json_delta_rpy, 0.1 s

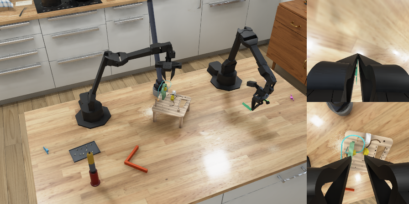R 166 -21 225, 11 -6 -99, 47 88 0, 25. L 427 417 58, -8 -37 -92, 38 -87 32, 0. Camera 1589 -671 1310, -73 28 -63, 37 93 -1

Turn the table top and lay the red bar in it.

{"right": {"position": {"x": -0.9, "y": 14.9, "z": -3.2}, "rotation": {"roll": 1.8, "pitch": 0.9, "yaw": 7.6}, "grip": 0.38}, "left": {"position": {"x": -14.6, "y": -15.4, "z": 4.2}, "rotation": {"roll": -0.7, "pitch": 5.2, "yaw": 4.4}}}
